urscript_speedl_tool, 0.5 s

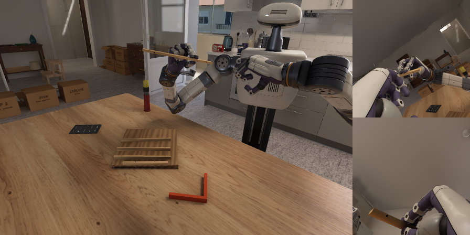R 58 114 700, 36 -1 -93, 4 -100 3, 1, tips 15 37 124, 24 51 126, 6 55 125, -10 43 56, -21 41 51. L 196 170 611, -48 71 52, 54 71 -45, 20, tips 17 -22 106, 17 -72 107, 6 -44 74, -10 -40 66, -21 -39 59. Base. Camera 564, 1 43 90, 100 -1 0

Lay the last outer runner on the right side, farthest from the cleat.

speedl(in_tool([0.065, -0.182, -0.103, 0.52, 0.24, -0.31]), a=5) # right
rq_move(255) # right
set_thumb([0.000, 0.000, 0.000]) # right
set_index([0.000, 0.000, 0.000]) # right
set_middle([0.000, 0.000, 0.000]) # right
set_ring([0.000, 0.000, 0.000]) # right
set_little([0.000, 0.000, 0.000]) # right
speedl(in_tool([0.000, 0.000, 0.000, 0.00, 0.00, 0.00]), a=5) # left
rq_move(201) # left
set_thumb([0.000, 0.000, 0.000]) # left
set_index([0.000, 0.000, 0.000]) # left
set_middle([0.000, 0.000, 0.000]) # left
set_ring([0.000, 0.000, 0.000]) # left
set_little([0.000, 0.000, 0.000]) # left
set_base([0.000, 0.000, 0.000])
